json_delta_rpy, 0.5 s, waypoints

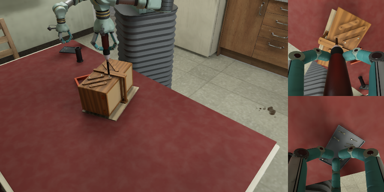R 576 -216 73, 6 8 -99, -52 -85 -10, 11, tips 0 -13 133, 12 7 132, -12 7 133. L 422 544 338, 1 1 -100, 98 18 1, 26, tips 0 23 132, 18 -9 132, -18 -8 132. Base. Camera 634 1547 835, -29 -74 -61, -93 37 -1

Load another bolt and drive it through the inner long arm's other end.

{"right": {"position": {"x": -0.2, "y": -0.3, "z": 0.1}, "rotation": {"roll": 0.0, "pitch": 0.0, "yaw": -0.1}, "thumb": {"thumb_x": 0.0, "thumb_y": 0.4, "thumb_z": 0.0}, "index": {"index_x": 0.1, "index_y": 0.1, "index_z": -0.1}, "middle": {"middle_x": 0.4, "middle_y": -0.4, "middle_z": -0.1}}, "left": {"position": {"x": -0.2, "y": -0.1, "z": -3.8}, "rotation": {"roll": 0.0, "pitch": -0.1, "yaw": 0.0}, "grip": 0.08, "thumb": {"thumb_x": 0.0, "thumb_y": -15.9, "thumb_z": -10.1}, "index": {"index_x": -18.2, "index_y": 12.8, "index_z": -15.0}, "middle": {"middle_x": 16.8, "middle_y": 10.9, "middle_z": -13.0}}}
